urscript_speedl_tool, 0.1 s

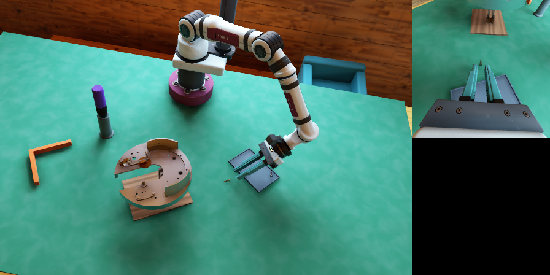R 178 1007 683, -77 59 -24, -30 0 95, 16. Camera 1042, 6 77 63, 100 -7 0

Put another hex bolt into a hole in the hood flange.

speedl(in_tool([-0.005, -0.004, 0.062, 0.03, 0.00, -0.03]), a=5)
rq_move(203)
